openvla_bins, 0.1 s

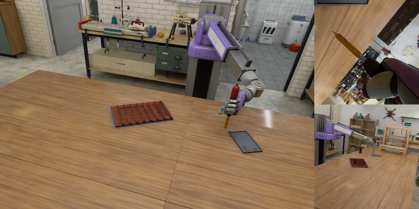R 277 13 982, -100 1 8, -5 67 -74, 0, tips 36 64 103, 19 32 74, 5 29 74, -9 26 68, -20 28 66. Base. Camera 663, 5 -85 -52

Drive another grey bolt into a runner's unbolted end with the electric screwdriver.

112 126 124 127 132 129 0 128 128 128 128 128 128 128 128 128 128 128 128 128 128 128 128 128 128
